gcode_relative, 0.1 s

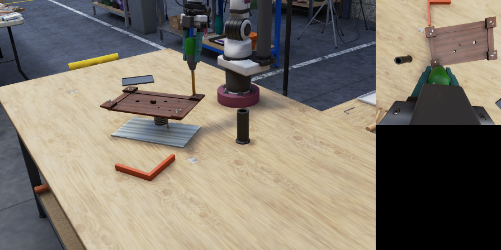R 275 101 260, 19 8 -98, 34 -94 -1, 37. Camera 957 1205 667, -45 -77 -45, -84 53 -6

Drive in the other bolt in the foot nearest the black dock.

G91 G1 X0.0 Y0.0 Z0.0 A0.0 B0.0 C0.0 S27.4
